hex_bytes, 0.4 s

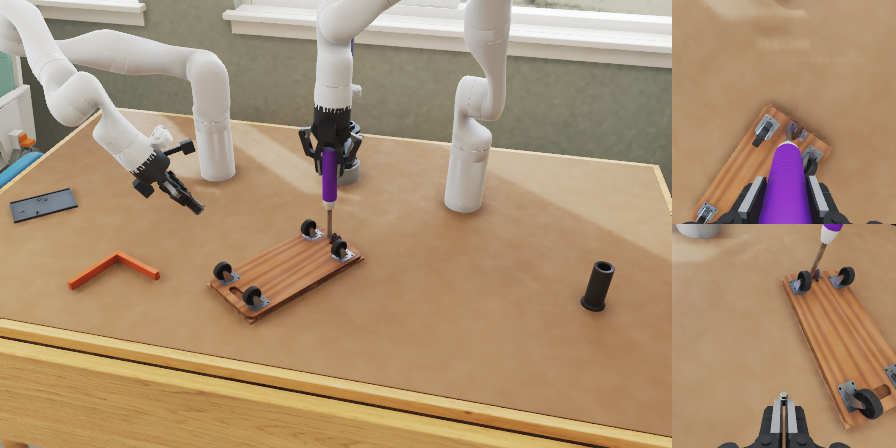R -304 734 1118, 58 81 8, 38 -18 -91, 2. L -11 660 1155, -5 100 -1, 97 4 -22, 36. Camera 868, 0 57 82, 100 0 0

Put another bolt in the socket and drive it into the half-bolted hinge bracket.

9FAAC1AC67AC9749FBFFF7FE7FE82B800800800AFB
